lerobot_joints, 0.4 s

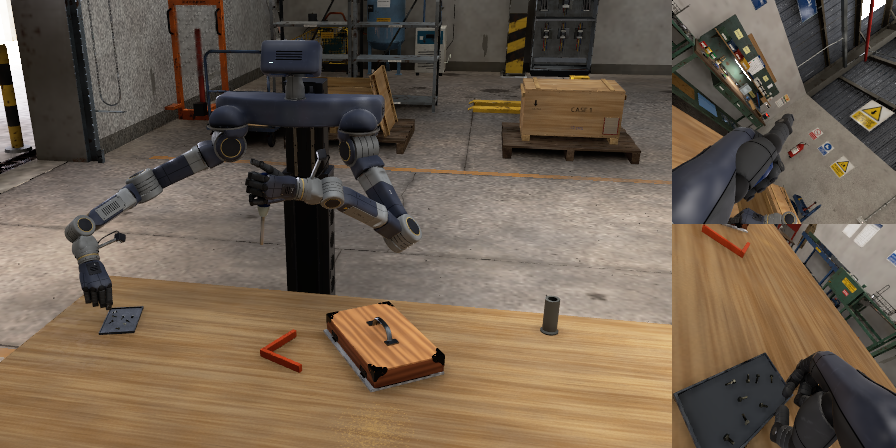R joints 64 67 -81 48 104 -63 -70, 558 -433 48, 3 3 -100, 73 68 5, 3, tips 17 34 106, 18 60 108, 7 43 74, -10 40 66, -21 39 59. L joints 42 46 -62 109 95 -27 51, 470 -32 433, -18 -97 17, -98 15 -13, 0, tips 64 -96 79, 22 -43 79, 5 -40 77, -11 -39 76, -29 -48 77. Torso joints 552. Base. Camera 2122 531 946, -92 -18 -35, -19 98 -1
{"right_j1.pos": 63.8, "right_j2.pos": 66.7, "right_j3.pos": -81.1, "right_j4.pos": 48.4, "right_j5.pos": 104.4, "right_j6.pos": -62.9, "right_j7.pos": -70.4, "right_grip.pos": 3, "right_thumb_x.pos": 17.4, "right_thumb_y.pos": 33.5, "right_thumb_z.pos": 106.2, "right_index_x.pos": 18.2, "right_index_y.pos": 60.2, "right_index_z.pos": 107.9, "right_middle_x.pos": 6.5, "right_middle_y.pos": 43.3, "right_middle_z.pos": 74.3, "right_ring_x.pos": -9.6, "right_ring_y.pos": 39.9, "right_ring_z.pos": 66.3, "right_little_x.pos": -21.2, "right_little_y.pos": 39.4, "right_little_z.pos": 59.2, "left_j1.pos": 41.8, "left_j2.pos": 45.6, "left_j3.pos": -62.1, "left_j4.pos": 108.7, "left_j5.pos": 95.5, "left_j6.pos": -27.1, "left_j7.pos": 51.1, "left_grip.pos": 0, "left_thumb_x.pos": 64.4, "left_thumb_y.pos": -95.7, "left_thumb_z.pos": 79.4, "left_index_x.pos": 21.6, "left_index_y.pos": -42.9, "left_index_z.pos": 78.6, "left_middle_x.pos": 5.0, "left_middle_y.pos": -39.8, "left_middle_z.pos": 77.1, "left_ring_x.pos": -11.0, "left_ring_y.pos": -38.6, "left_ring_z.pos": 76.1, "left_little_x.pos": -29.1, "left_little_y.pos": -48.1, "left_little_z.pos": 77.1, "t1.pos": 551.9, "forward.pos": 0.0, "left.pos": 0.0, "turn_left.pos": 0.0}

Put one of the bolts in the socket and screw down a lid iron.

{"right_j1.pos": 63.7, "right_j2.pos": 66.1, "right_j3.pos": -81.1, "right_j4.pos": 48.2, "right_j5.pos": 104.2, "right_j6.pos": -62.4, "right_j7.pos": -70.8, "right_grip.pos": 4, "right_thumb_x.pos": 17.4, "right_thumb_y.pos": 33.3, "right_thumb_z.pos": 106.7, "right_index_x.pos": 18.1, "right_index_y.pos": 60.4, "right_index_z.pos": 108.0, "right_middle_x.pos": 6.5, "right_middle_y.pos": 43.3, "right_middle_z.pos": 73.7, "right_ring_x.pos": -9.6, "right_ring_y.pos": 39.9, "right_ring_z.pos": 66.5, "right_little_x.pos": -21.0, "right_little_y.pos": 39.5, "right_little_z.pos": 59.0, "left_j1.pos": 41.9, "left_j2.pos": 45.8, "left_j3.pos": -62.2, "left_j4.pos": 108.8, "left_j5.pos": 95.3, "left_j6.pos": -27.2, "left_j7.pos": 51.3, "left_grip.pos": 0, "left_thumb_x.pos": 64.3, "left_thumb_y.pos": -95.8, "left_thumb_z.pos": 79.4, "left_index_x.pos": 21.6, "left_index_y.pos": -43.8, "left_index_z.pos": 73.4, "left_middle_x.pos": 5.0, "left_middle_y.pos": -41.2, "left_middle_z.pos": 70.4, "left_ring_x.pos": -11.1, "left_ring_y.pos": -39.7, "left_ring_z.pos": 70.9, "left_little_x.pos": -28.9, "left_little_y.pos": -47.9, "left_little_z.pos": 76.0, "t1.pos": 551.9, "forward.pos": 0.0, "left.pos": 0.0, "turn_left.pos": 0.0}
